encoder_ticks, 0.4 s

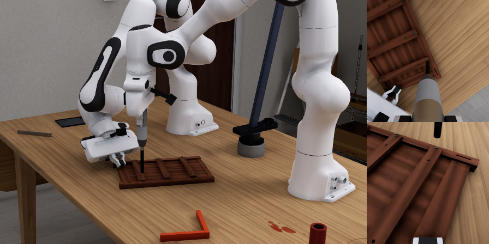R joints 41 33 -22 132 96 59 23, 489 -107 29, -6 77 -63, 100 9 1, 0. L joints 23 6 14 128 -2 47 -7, 490 41 228, -1 0 -100, 71 71 0, 32. Camera 1359 1529 774, -54 -78 -31, -83 56 2
2517,2422,1798,3547,3136,2715,2312,0,2308,2115,2205,3501,2025,2583,1967,32

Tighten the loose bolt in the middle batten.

2520,2415,1799,3554,3133,2708,2317,0,2307,2093,2207,3505,2032,2601,1964,0
